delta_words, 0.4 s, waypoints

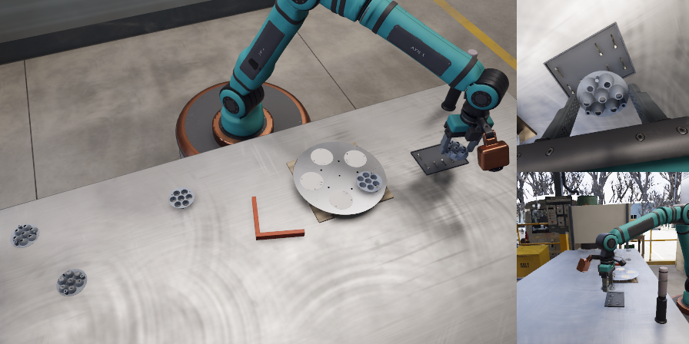R 579 967 866, 1 100 0, 100 -1 8, 74. Base. Camera 1046, 0 78 63, 100 0 0

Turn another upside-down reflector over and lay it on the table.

R left 140 up 14 near 67 cw 24 close 6 B500500500
